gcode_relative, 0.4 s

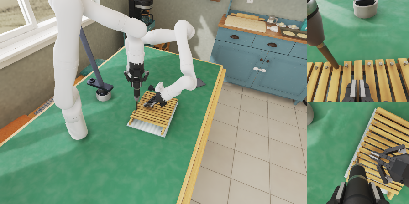R 283 -45 248, 0 -1 -100, 88 48 0, 36. L 334 -2 71, -70 -12 -70, -8 99 -10, 4. Camera 678 -801 889, -26 69 -67, 91 40 5

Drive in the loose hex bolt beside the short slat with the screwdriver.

T1 G91 G1 X0.0 Y0.0 Z0.0 A0.0 B0.0 C0.0 S25.9
T2 G91 G1 X0.0 Y0.0 Z0.0 A0.0 B0.0 C0.0 S6.9
